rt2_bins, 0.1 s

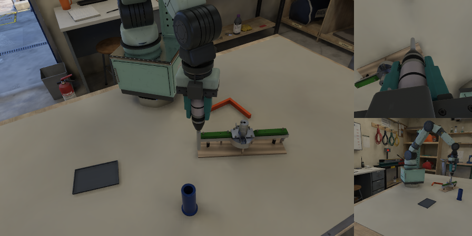R 355 300 259, 1 1 -100, 9 -100 -1, 37. Camera 799 422 670, -68 -28 -68, -32 94 -7

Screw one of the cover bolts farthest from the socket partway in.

0 113 128 127 127 128 138 183
